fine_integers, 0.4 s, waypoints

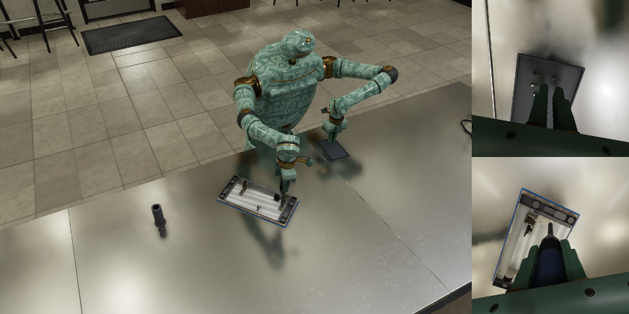R 700 -342 170, 0 0 -100, 97 -26 0, 30. L 428 103 32, 0 0 -100, 10 100 0, 9. Base. Camera 1472 -873 1192, -67 29 -68, 41 91 -2
70021,-34227,17003,-24901,-19124,12,2973,42784,10348,3232,-1556,-31341,-34,886,0,0,0

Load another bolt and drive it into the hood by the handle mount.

70021,-34227,16003,-24839,-19116,-96,0,42784,10348,1632,-1544,-31353,-23,943,-4,50,-1
